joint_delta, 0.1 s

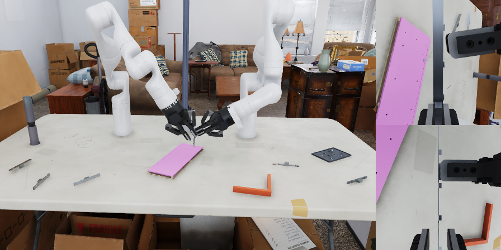R joints 7 44 -30 82 -15 51 163, 505 47 175, -14 52 -84, 0 85 53, 19. L joints -9 40 -7 120 -73 59 66, 432 89 160, -1 -86 -50, 0 -50 86, 7. Camera 1581 92 585, -94 -4 -33, -5 100 0

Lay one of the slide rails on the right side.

R476481509486505549482505 L500500500500500500500494
